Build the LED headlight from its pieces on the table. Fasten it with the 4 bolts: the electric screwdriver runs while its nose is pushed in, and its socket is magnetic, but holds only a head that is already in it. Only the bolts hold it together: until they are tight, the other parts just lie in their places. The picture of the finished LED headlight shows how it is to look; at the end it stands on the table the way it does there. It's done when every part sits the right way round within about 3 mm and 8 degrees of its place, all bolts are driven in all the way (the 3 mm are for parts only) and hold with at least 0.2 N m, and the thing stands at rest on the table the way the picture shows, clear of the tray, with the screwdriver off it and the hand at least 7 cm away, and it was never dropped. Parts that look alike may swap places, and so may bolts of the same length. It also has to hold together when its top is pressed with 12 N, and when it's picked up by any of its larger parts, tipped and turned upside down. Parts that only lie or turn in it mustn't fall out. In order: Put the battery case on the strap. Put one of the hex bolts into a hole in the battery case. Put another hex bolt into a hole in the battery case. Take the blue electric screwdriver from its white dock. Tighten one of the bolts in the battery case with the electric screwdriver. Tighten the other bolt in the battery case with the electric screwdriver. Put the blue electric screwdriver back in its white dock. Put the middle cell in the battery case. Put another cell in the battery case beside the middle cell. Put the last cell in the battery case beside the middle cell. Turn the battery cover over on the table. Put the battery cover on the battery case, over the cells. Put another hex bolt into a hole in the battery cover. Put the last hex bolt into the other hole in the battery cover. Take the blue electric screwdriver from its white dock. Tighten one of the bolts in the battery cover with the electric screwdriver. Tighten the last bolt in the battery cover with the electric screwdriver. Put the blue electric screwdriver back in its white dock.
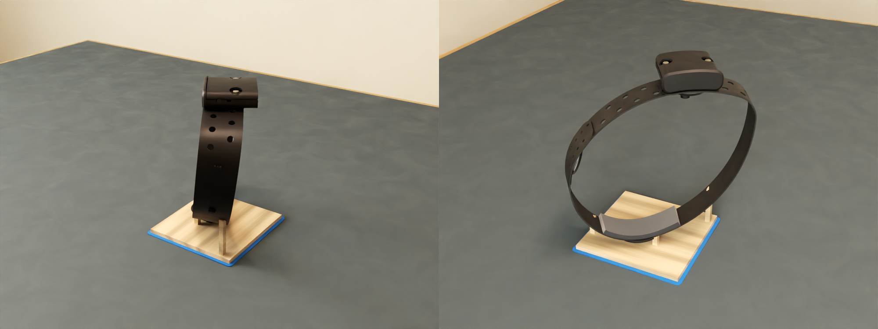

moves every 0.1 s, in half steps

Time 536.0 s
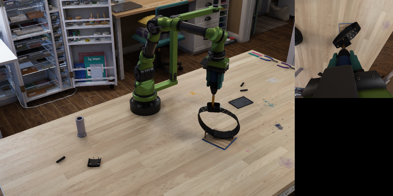C531 R565675562500600500585500447038e506622612

R492500493505500493500
R489500490508500489500
R483502488513500485500
R479504484516500479500
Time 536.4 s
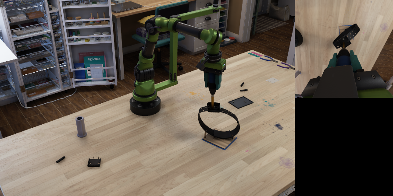C531 R563675560509599507584496447038e503622611

R478504482518500478500
R477506480519500475500
R478506482517500476500
R481506485516500479500
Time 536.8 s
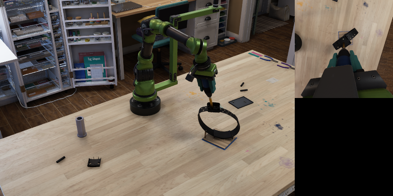C531 R557676556527594522583489446038e499622608

R486502489512500483500
R489496492508500489500
R496492495504500494500
R496492497503500496500
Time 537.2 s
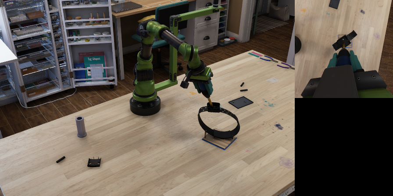C531 R555676554535589528582485445038e497623606

R497492499
hold
hold
hold
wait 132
